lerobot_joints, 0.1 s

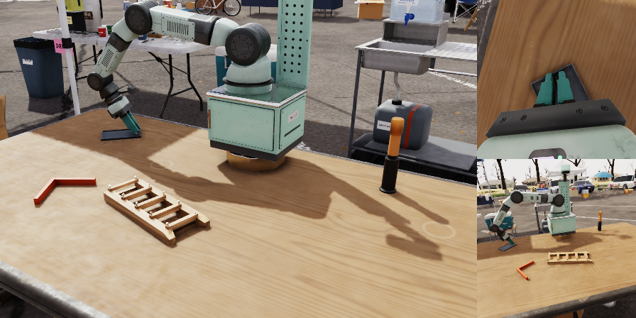R joints 79 74 -6 68 -4 67 -17, 29 -515 25, -22 45 -86, 89 45 0, 12. Camera 1232 675 616, -78 -47 -40, -52 86 0
{"j1.pos": 79.1, "j2.pos": 73.7, "j3.pos": -6.1, "j4.pos": 68.1, "j5.pos": -3.8, "j6.pos": 67.1, "j7.pos": -16.6, "grip.pos": 12}

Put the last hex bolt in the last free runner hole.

{"j1.pos": 79.1, "j2.pos": 73.9, "j3.pos": -6.0, "j4.pos": 67.9, "j5.pos": -3.8, "j6.pos": 67.0, "j7.pos": -16.6, "grip.pos": 12}
